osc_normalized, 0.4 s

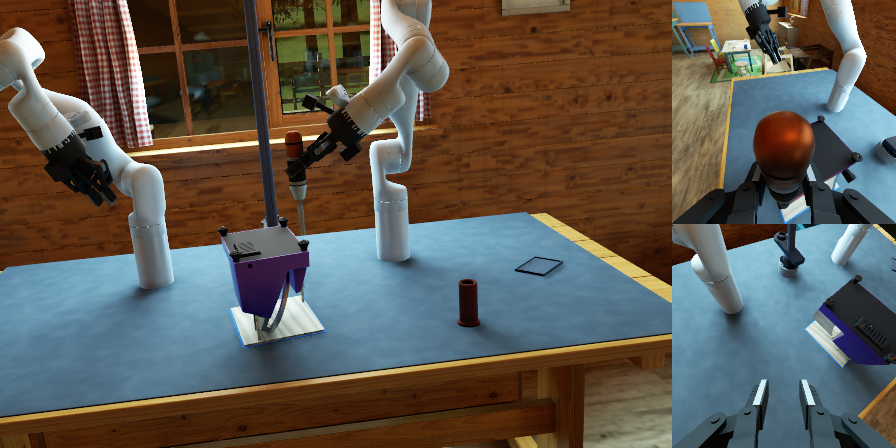R 420 -342 331, -34 35 -88, 54 84 12, 33. L 498 71 367, -22 -79 -57, -97 26 1, 35. Camera 1786 22 599, -96 8 -27, 11 99 -8

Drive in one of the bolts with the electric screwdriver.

[0.000, 0.000, 0.000, 0.000, 0.000, 0.000, 0.22, -0.001, -0.006, -0.050, 0.000, 0.000, 0.000, 0.97]
